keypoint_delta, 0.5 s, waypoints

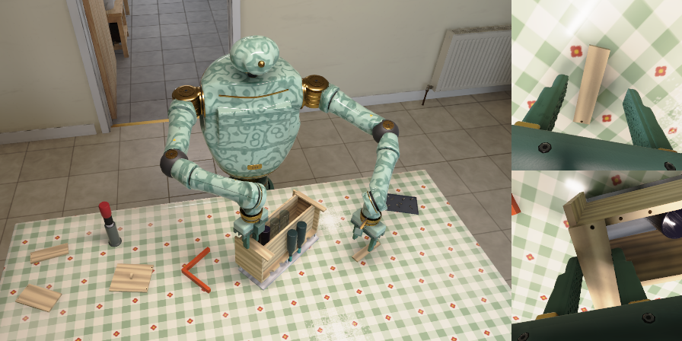R -3 1135 921, 0 100 0, 68 0 73, 32. L 395 1238 1006, 0 100 1, -63 -1 77, 59. Base. Camera 1318, 1 67 74, 100 -1 0

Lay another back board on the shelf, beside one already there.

R500502500491500490509500510 L505525505508500490492500510 B500499501
